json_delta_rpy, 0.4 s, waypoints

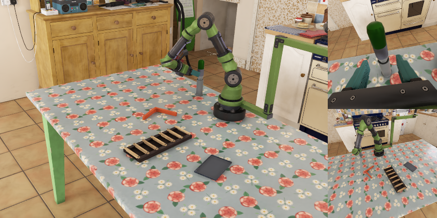R 15 -289 153, -90 0 -45, 0 100 0, 62. Camera 1245 1129 814, -53 -73 -43, -82 58 2

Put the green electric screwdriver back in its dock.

{"done": true}
